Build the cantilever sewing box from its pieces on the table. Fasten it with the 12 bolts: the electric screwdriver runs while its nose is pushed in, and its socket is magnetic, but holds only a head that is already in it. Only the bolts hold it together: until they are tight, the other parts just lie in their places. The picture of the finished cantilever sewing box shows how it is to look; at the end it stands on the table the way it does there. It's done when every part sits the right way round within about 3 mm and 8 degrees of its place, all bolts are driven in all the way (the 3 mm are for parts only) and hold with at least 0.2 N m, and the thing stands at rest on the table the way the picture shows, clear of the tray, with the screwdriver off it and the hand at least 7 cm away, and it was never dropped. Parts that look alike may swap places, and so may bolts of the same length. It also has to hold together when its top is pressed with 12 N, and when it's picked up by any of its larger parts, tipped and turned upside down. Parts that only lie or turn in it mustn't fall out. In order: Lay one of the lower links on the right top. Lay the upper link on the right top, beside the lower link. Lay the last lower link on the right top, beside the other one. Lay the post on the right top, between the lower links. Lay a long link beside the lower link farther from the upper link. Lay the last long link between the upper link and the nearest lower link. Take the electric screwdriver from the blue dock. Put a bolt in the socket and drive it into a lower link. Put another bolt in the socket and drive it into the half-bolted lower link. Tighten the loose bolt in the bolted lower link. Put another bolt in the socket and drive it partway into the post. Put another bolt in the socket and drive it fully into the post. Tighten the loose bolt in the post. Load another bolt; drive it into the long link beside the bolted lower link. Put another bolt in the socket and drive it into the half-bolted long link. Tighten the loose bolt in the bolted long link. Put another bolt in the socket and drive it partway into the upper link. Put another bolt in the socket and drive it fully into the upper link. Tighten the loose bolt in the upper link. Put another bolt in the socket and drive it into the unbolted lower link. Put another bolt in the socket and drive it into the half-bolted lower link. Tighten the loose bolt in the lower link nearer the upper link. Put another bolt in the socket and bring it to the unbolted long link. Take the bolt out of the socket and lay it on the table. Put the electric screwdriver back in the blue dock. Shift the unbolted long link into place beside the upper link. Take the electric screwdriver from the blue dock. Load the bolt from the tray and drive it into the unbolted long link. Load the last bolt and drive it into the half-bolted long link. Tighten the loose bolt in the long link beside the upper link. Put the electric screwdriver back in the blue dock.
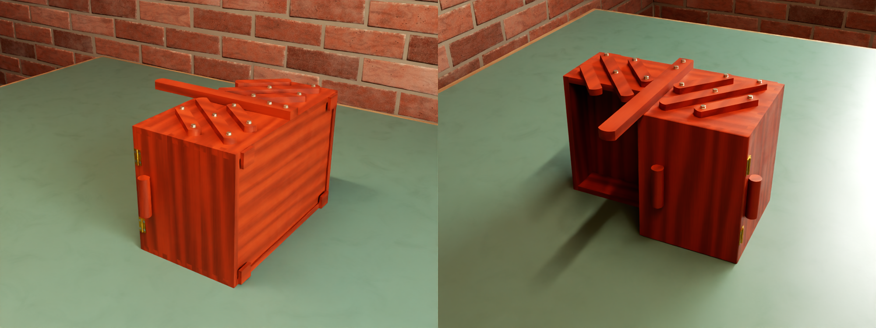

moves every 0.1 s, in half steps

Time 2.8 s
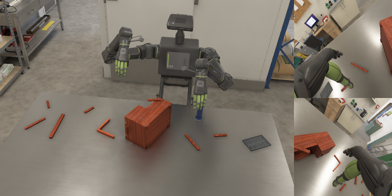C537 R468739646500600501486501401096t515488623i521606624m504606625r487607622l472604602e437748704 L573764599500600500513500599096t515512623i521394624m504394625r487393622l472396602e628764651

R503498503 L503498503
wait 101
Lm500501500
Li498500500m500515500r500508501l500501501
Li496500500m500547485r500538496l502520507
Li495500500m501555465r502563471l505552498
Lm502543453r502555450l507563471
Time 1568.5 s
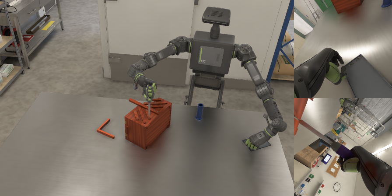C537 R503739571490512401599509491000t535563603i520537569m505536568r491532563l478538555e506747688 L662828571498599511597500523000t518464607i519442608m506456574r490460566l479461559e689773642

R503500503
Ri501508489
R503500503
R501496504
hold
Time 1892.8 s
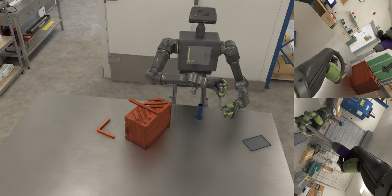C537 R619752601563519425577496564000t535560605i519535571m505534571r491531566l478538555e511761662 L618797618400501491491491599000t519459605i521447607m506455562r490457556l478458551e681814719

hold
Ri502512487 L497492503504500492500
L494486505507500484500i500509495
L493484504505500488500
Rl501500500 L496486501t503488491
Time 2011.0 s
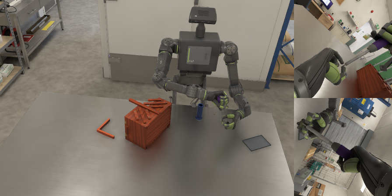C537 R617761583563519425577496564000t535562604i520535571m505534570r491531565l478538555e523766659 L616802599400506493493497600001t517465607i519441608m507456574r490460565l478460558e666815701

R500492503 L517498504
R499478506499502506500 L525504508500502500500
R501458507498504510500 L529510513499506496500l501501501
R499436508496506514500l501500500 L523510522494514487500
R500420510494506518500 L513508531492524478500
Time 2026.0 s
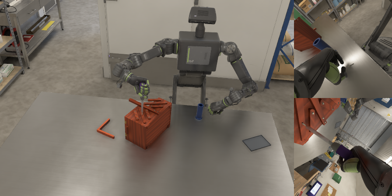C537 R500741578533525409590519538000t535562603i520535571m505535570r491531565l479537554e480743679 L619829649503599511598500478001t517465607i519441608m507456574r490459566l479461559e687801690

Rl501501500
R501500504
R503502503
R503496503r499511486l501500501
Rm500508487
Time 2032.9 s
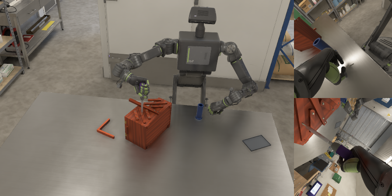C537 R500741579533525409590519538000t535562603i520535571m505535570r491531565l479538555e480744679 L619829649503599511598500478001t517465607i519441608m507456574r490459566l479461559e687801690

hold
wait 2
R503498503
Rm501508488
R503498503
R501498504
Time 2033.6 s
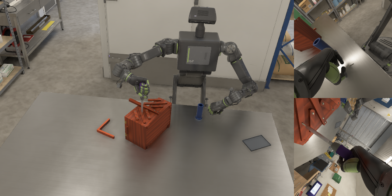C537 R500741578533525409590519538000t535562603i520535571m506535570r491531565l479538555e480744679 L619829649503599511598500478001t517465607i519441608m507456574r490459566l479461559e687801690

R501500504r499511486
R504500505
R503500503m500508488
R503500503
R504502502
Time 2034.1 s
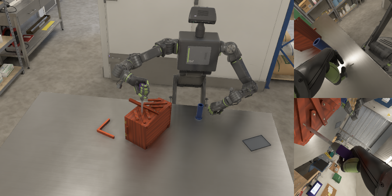C537 R500742579533525409590519538000t535562603i520535571m506535570r491531565l479538555e480744680 L619829649503599511598500478001t517465607i519441608m507456574r490459566l479461559e687801690

R503502503
R503502503m499508488
hold
R503500503
hold
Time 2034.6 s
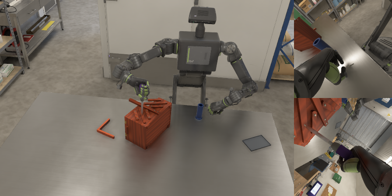C537 R500743579533526409590519538000t535562603i520535571m505535570r491531565l479538555e480745680 L619829649503599511598500478001t517465607i519441608m507456574r490459566l479461559e687801690

R503498503
Ri502510484
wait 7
R503500503m500508488
R504504502
R504508502
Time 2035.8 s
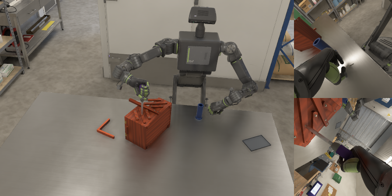C537 R500744579533525409591519538000t535562603i520535571m505535570r491531565l479538555e480745680 L619829649503599511598500478001t517465607i519441608m507456574r490459566l479461559e687801690

R503510500
Ri501511484
hold
R500508500
R500508500
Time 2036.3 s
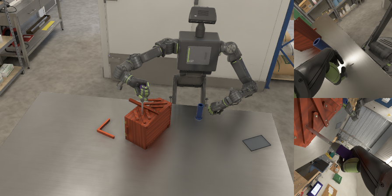C537 R500745578533526409590519538000t535562603i519535571m505535570r491531565l479538555e480745680 L619829649502599511598500478001t517465607i519441608m507456574r490459566l479461559e687801690

R500508500
R500508500
hold
R501508502
hold
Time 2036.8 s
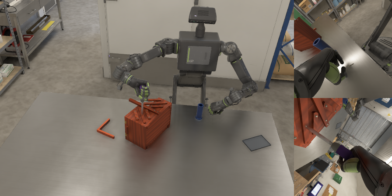C537 R500745578533527409590519538000t535562603i519535571m505535570r491531565l479538555e480745679 L619829649502599511598500478001t517465607i519441608m507456574r490459566l479461559e687801690

R498510501
hold
hold
Rm501508488
Ri502511484
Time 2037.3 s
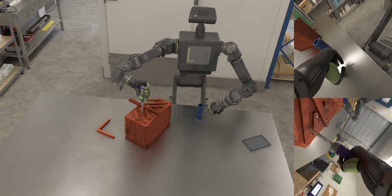C537 R500745578533526409590519538000t535562603i519535571m505535570r491531565l479538555e480746680 L619829649502599511598500478001t517465607i519441608m507456574r490459566l479461559e687801690

hold
R500510500r498511486
hold
hold
Rm500508488
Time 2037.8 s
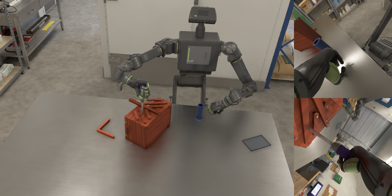C537 R500746578533527409590519538000t535562603i520535571m506535570r490531565l479538555e480746679 L619829649502599511598500478001t517465607i519441608m507456574r490459566l479461559e687801690

Rr499511486
hold
Rl501500499
hold
R498510501
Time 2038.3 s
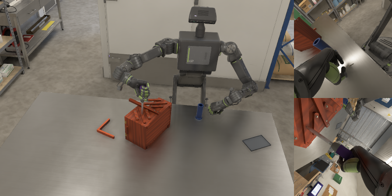C537 R500746578533527409590519538000t535562603i520535571m506535570r491531565l479538554e480746679 L619829649502599511598500478001t517465607i519441608m507456574r490459566l479461559e687801690

Rm499508488
hold
R500508500l501500500
Rr499511486
hold
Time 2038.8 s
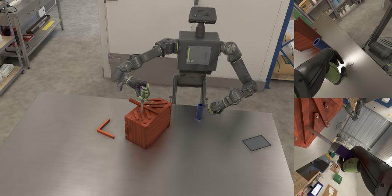C537 R500746578533527409590519539000t535562603i520535571m505535570r491531565l479538554e480746679 L619829649502599511598500478001t517465607i519441608m507456574r490459566l479461559e687801690

Re502516499
Le500500500
Rm500508488l501501501e501512502
Le500490503
hold
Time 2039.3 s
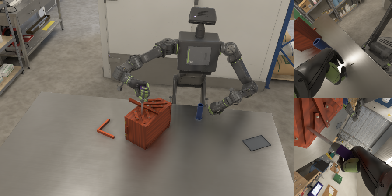C537 R500746578533527409590519538000t535562603i520535571m505535570r491531565l479538554e481747679 L619829649503599511598500478001t517465607i519441608m507456574r490459566l479461559e687802690

R501502502
R500504503l501500500
R500498503m501508488
R500496503496500498500
R500492503
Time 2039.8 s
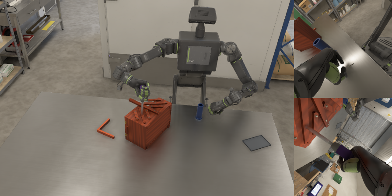C537 R500745578533526409590519538000t535562603i520535571m506535570r491531565l479538554e480746680 L619829649502599511598500478001t517465607i519441608m507456574r490459566l479461559e687801690

R500486503
R503474503
R504460505r499511486
R504452505m500508488
R503450503
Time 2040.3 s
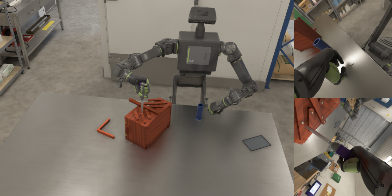C537 R500739579533524409591519538000t535562603i520535571m506535570r491531565l479538554e481743679 L619829649503599511598500478001t517465607i519441608m507456574r490459566l479461559e687801690

R503458503m499508488
R504472502l501499500
hold
hold
hold
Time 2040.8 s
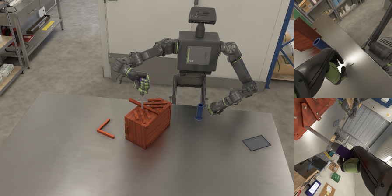C537 R500733578533524409591519538000t535562603i520535571m505535570r491531565l479537554e482739677 L619829649503599511598500478001t517465607i519441608m507456574r490459566l479461559e687801690

R501496504
hold
Rl501501500
hold
hold
hold
hold
hold
hold
Rm500508488
hold
hold
Rl501500501
hold
hold
hold
hold
hold
Rl501500500
hold
hold
hold
hold
hold
hold
hold
hold
hold
hold
hold
Rm501508488
hold
hold
hold
hold
Rm500508488
hold
hold
hold
Rm499508488
hold
hold
hold
hold
hold
hold
hold
hold
hold
hold
hold
hold
Rm500508488
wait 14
Rm501509488
hold
hold
L503500503
L504502507
Rm500508488r498511486 L505502509500498503500
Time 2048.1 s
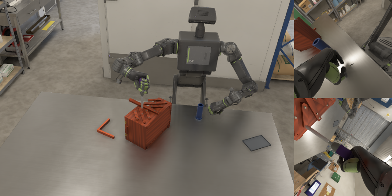C537 R500733578533524409591519538000t535562603i520535571m506535570r491531565l479538555e482739678 L619829650503599511598500478001t517465607i519441608m507456574r490459566l479461559e687801690

L505502509500496503500
Rl500501499 L503504510
L503506510500498503500
Rm499508488 L503504510500496503500
Rr499511486l501500500 L505504512
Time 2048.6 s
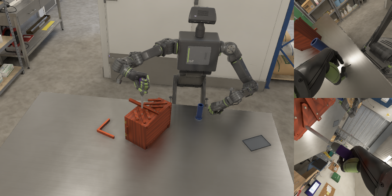C537 R500733578533524409591519538000t535562603i520535571m506535570r490531565l479539554e482739678 L620831652500599511598502481001t517465607i519441608m507456574r490459566l479461559e689802694

L505504512501498502500
L503504510500498503500
L503504510500496503500
L503506510
L505506509501498502500
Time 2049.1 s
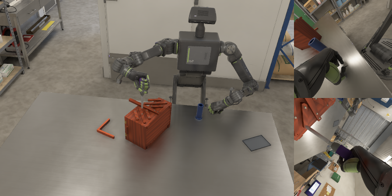C537 R500733578533524409591519538000t535562603i520535571m505535570r491531565l479538554e482739678 L620832654498599511599504484001t517465607i519441608m507456574r490459566l479461559e691802697

L502508506
Rm500508488l501499501 L503508503
L501506502498500501500
L501504502
L503504503
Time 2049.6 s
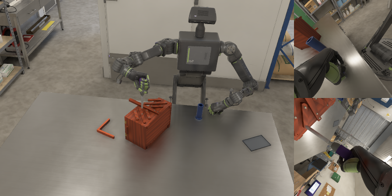C537 R500733578533524409591519538000t535562603i520535571m505535570r491531565l479538555e482739678 L621834655497599511599504484001t517465607i519441608m507456574r490459566l479461559e691803699

L503504503
Rl501500500 L501498502
Lt501499500
Rr500511486
hold
Rm501508488
hold
Rr499511486l501501500
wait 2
Rm500508488
hold
L503500503
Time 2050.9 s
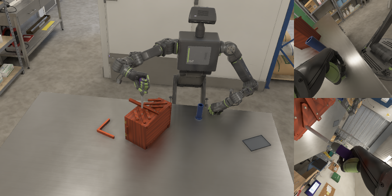C537 R500733578533524409591519538000t535562603i520535571m506535570r491531565l479538555e482739678 L621835655497599511599504484000t518464606i519441608m507456574r490459566l479461559e691803699

Rm499508488 L503502503i500502499
Rr498511486 Lt500498499i500504498m500500499r500500498l500500499
L501502502t500496498i501506497m500500497r500500497l500500497
L501502502t500495497i501505497l501500497
Li501504498m500500497r500500497
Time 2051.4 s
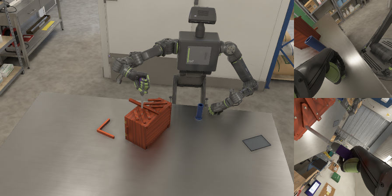C537 R500733578533524409591519538000t535562603i520535571m505535570r491531565l479538555e482739678 L621835655497599511599504484000t518460604i519446605m507456571r490460563l479461557e691803699

Lt500497499m500500497r500500497l501499498
Lt500499500i500502500m500500497l500500498
Lt500498500m500500497r500500497l500500498
Rr499511486 Lt500497499i500504499m500500497l500500498
Rl501500500 Lt501496499m500500497r500499497l500499498
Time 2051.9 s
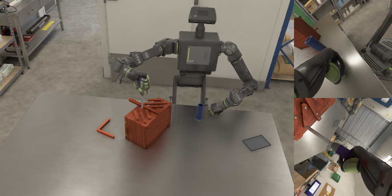C537 R500733578533524409591519538000t535562603i520535571m505535570r491531565l479538555e482739678 L621835655497599511599504484000t518460604i519447606m507456567r490460560l479460554e691803699

Lm500500497r500499497l500499498
Rm500508487 Li501504498m500500497l500499498
Lm500499498r500499498
Lm500499498l500499499
Lr500499499
Lr500499499
hold
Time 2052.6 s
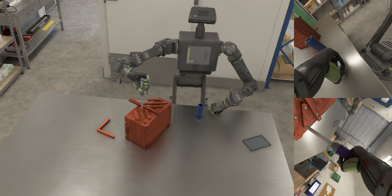C537 R500733578533524409591519538000t535562603i520535571m505535570r491531565l479538554e482739678 L621835655497599511599504484000t518460605i519447607m507455562r490458556l478458551e691803699

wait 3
Rl501499500
Rm501509488
L503498503
Rr500511486 L503494503
L503488503
Rl501501500 L501482502500500500500
Rr499511486 L501464502
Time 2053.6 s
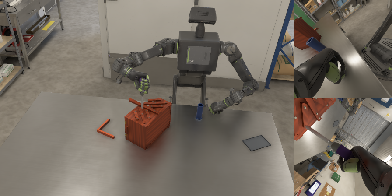C537 R500733578533524409591519538000t535562603i520535571m506535570r491531565l479537554e482739678 L621833655497599511599504484000t518460605i519447607m507455562r490458556l478458551e692802699

Rm500508488 L501442502
L503422500
L503408500
Rm499508488 L501408502t500496498i500505497
L501416504
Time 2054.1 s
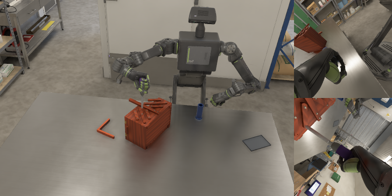C537 R500733578533524409591519538000t535562603i520535571m506535570r491531565l479538554e482739678 L621815655497599511599504484000t518460605i519447607m507455562r490458556l478458551e693797691

L503434503i501505497
L501452502
L501472502
Rr498511486
hold
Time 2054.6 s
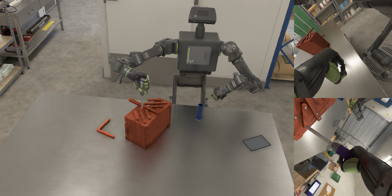C537 R500733578533524409591519538000t535562603i520535571m505535570r491531565l479538554e482739678 L621802655497599511599504484000t518460605i519447607m507455562r490458556l478458551e692794686

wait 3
Rr499511486
hold
hold
Rm500509488
hold
hold
L509502495500504500500t500496499
L521510488500510500500
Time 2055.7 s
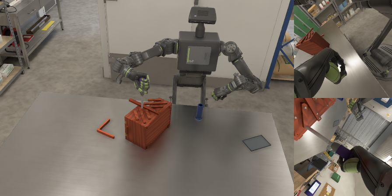C537 R500733579533524409591519538000t535562603i520535571m505535570r491531565l479538554e482739678 L622803654498599511598504482000t518460605i519447607m507455562r490458556l478458551e692794686

L533520478500516500500e519478495
L546530467499522498500
L558536457499528498500e514476489
Rm501508488 L565544454499532498500e513470481
L569546451497532497500e514460476
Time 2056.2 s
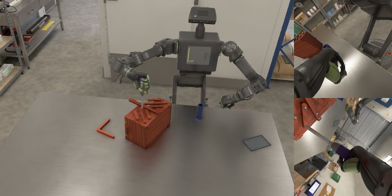C537 R500733578533524409591519538000t535562603i520535571m505535570r491531565l479538554e482739678 L634811645501599511592503462000t518460606i519447607m507455562r490458556l478458551e697787683

L567546450497534497500e507460471
L567546450497534497500i501506496e498464466
L567548450497534497500e492464462
L558544457499530498500
Rm500508488 L546542467497524500500e481484474
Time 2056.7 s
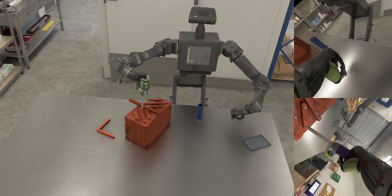C537 R500733578533524409591519538000t535562603i520535571m506535570r491531565l479538554e482740678 L653826630506599510575502434000t518460606i519447607m507455562r490458556l478458551e696778675

L527538483497514500500e488486482
Rr500511486 L512532493
L503526500499502498500
L500522503i501505497
Rm499508488r499511486 L500512503t500499500i500502499
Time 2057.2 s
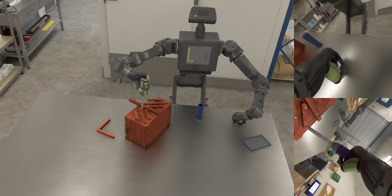C537 R500733578533524409591519538000t535562603i520535571m506535570r491531565l479538554e482739678 L656834628507599508572500431000t518460606i519447607m507455562r490458556l478458551e693778673

L501504502t500501500i500499500
Lt500503500i500497500
Lt500504500i500496500
Li499496500m500501503r500501502l500501501
Lm500501507r500503503l501503503
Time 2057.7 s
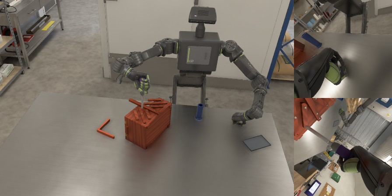C537 R500733578533524409591519538000t535562603i520535571m505535570r491531565l479538554e482739678 L656834628507599508572500431000t518463606i519443607m507456564r490458557l478459551e693778673

Lm500502507r500502506l500502505
Lt500501501i500499501m499501507r500501504
Lm499500502r500500503l500500502
Lm500500502r500500502l501500502
Rm500508488 Lm500500502r500500502
Rr498511486 Lm500500502r500500502
Lm500500502r500500502l500500502
